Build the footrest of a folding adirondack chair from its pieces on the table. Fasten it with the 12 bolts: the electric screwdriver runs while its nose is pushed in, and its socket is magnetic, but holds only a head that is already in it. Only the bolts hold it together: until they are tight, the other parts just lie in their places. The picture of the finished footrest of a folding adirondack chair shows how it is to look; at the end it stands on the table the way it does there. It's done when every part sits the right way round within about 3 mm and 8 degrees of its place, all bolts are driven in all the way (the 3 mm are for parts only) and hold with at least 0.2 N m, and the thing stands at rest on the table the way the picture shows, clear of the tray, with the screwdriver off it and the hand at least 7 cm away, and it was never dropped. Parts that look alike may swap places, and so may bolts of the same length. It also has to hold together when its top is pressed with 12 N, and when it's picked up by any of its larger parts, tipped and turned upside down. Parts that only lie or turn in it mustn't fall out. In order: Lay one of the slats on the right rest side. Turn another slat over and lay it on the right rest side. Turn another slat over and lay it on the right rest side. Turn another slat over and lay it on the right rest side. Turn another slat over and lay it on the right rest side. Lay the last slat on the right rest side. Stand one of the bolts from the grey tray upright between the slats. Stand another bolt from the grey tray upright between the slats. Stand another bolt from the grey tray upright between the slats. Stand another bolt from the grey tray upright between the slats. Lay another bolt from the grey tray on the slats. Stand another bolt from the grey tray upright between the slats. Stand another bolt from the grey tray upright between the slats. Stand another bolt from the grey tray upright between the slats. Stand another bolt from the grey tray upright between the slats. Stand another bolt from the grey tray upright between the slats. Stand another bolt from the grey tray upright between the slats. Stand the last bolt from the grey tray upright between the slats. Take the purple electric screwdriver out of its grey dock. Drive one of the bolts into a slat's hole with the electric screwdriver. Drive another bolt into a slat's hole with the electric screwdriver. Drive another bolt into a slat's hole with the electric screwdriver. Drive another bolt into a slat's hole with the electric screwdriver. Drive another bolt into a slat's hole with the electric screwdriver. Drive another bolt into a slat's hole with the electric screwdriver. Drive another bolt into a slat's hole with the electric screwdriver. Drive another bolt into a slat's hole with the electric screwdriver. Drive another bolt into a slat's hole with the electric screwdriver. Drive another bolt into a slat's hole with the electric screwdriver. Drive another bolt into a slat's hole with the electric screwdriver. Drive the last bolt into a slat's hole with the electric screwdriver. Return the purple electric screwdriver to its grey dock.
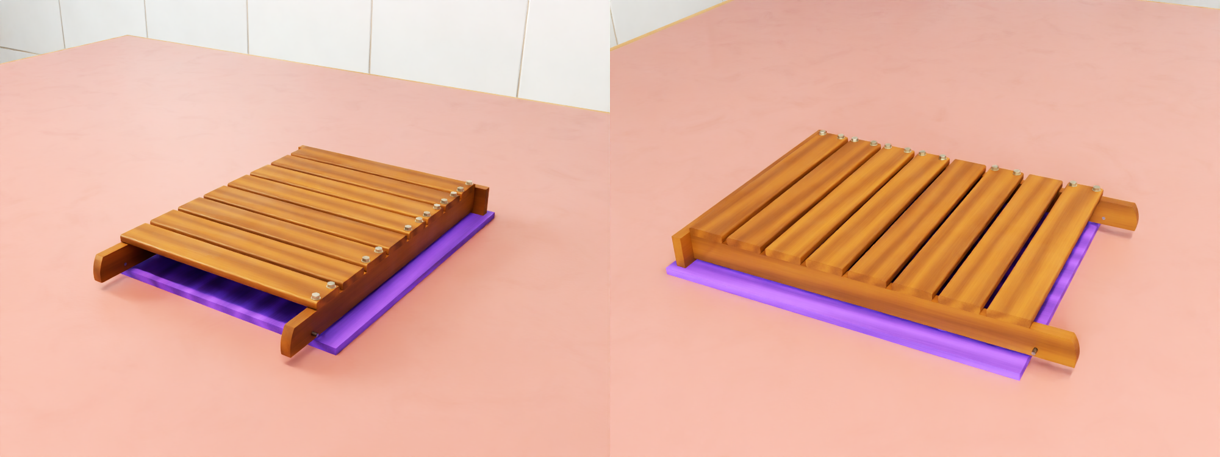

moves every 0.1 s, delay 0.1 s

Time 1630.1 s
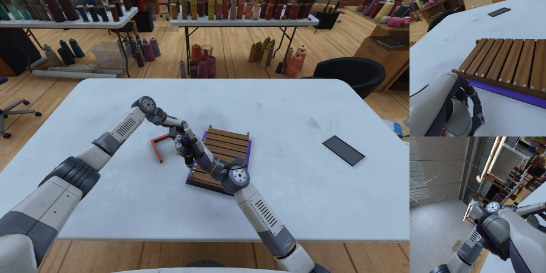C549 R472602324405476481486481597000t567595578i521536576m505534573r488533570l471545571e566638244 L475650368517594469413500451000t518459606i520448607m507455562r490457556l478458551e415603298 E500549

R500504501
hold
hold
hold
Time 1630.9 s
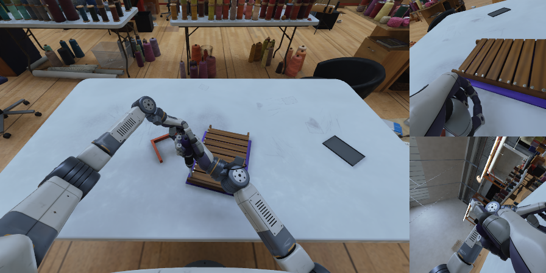C549 R472602324405476481486481597000t567595578i521536576m505534573r488533570l471545571e566638244 L475650368517594469413500451000t518459606i520448607m507455562r490457556l478458551e415603298 E500549

hold
hold
R500503500
hold
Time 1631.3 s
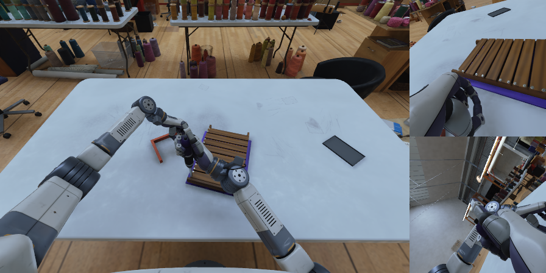C549 R472602325405476481486481597000t567595578i521536576m505534573r488533570l471545571e566638244 L475650368517594469413500451000t518459606i520448607m507455562r490457556l478458551e415603298 E500549

hold
hold
hold
hold
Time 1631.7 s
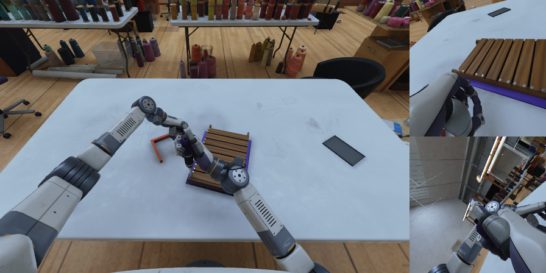C549 R472602324405476481486481597000t567595578i521536576m505534573r488533570l471545571e566638244 L475650368517594469413500451000t518459606i520448607m507455562r490457556l478458551e415603298 E500549

R500504500
hold
hold
hold
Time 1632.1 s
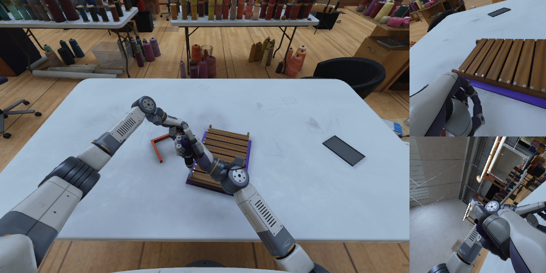C549 R472603324405476481486481597000t567595578i521536576m505534573r488533570l471545571e566638244 L475650368517594469413500451000t518459606i520448607m507455562r490457556l478458551e415603298 E500549

hold
hold
hold
R500504501
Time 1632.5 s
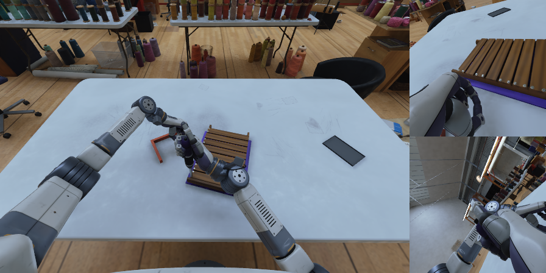C549 R472603324405476481486481597000t567595578i521536576m505534573r488533570l471545571e566638244 L475650368517594469413500451000t518459606i520448607m507455562r490457556l478458551e415603298 E500549

hold
hold
R500503500
hold
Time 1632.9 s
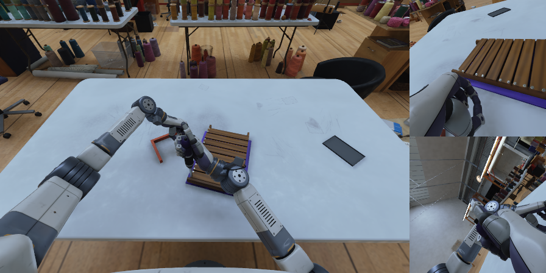C549 R472603325405476481486481597000t567595578i521536576m505534573r488533570l471545571e565638244 L475650368517594469413500451000t518459606i520448607m507455562r490457556l478458551e415603298 E500549

R500504500
hold
hold
hold
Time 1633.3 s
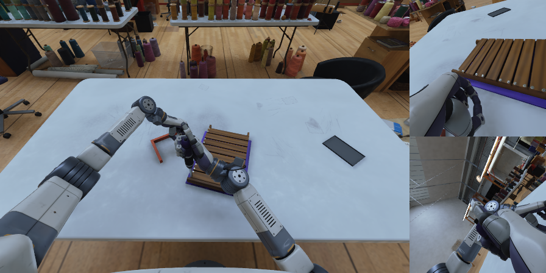C549 R472603324405476481486481597000t567595578i521536576m505534573r488533570l471545571e565638243 L475650368517594469413500451000t518459606i520448607m507455562r490457556l478458551e415603298 E500549

hold
hold
hold
hold
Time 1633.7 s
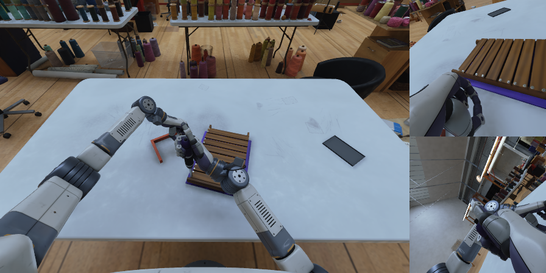C549 R472603324405476481485481597000t567595578i521536576m505534573r488533570l471545571e565638243 L475650368517594469413500451000t518459606i520448607m507455562r490457556l478458551e415603298 E500549

hold
Rm500502493r500503493
hold
hold
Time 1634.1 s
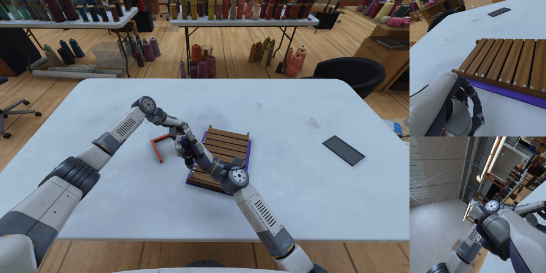C549 R472603324405476481485481597000t567595578i521535576m505534573r488532569l471545571e565638243 L475650368517594469413500451000t518459606i520448607m507455562r490457556l478458551e415603298 E500549

hold
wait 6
R499502498500500500500
R497502493503500498500
R493503486508500496500
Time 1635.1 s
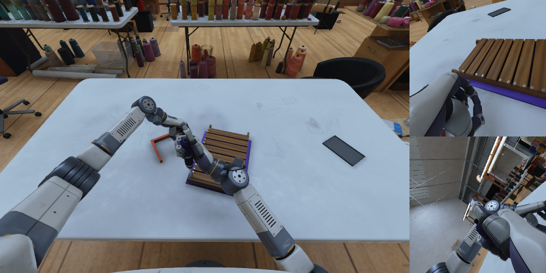C549 R472603324404477481485480597000t567595578i521535576m505534573r489532569l471545571e565638243 L475650368517594469413500451000t518459606i520448607m507455562r490457556l478458551e415603298 E500549

R488505478512500493500e503500493
R485508473516500491500e508499494
R484512471517500490500
R485512473516500491500
